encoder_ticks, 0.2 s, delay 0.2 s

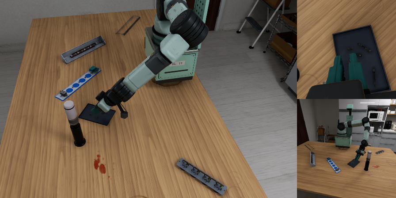R joints -87 73 -46 106 12 17 89, 400 247 63, 55 -37 -75, -56 -83 0, 13. Camera 345 1025 859, -17 -70 -70, -98 22 2
1057,2883,1523,3251,2185,2246,3064,13

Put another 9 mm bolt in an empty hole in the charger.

1004,2970,1483,3231,2197,2254,3115,13
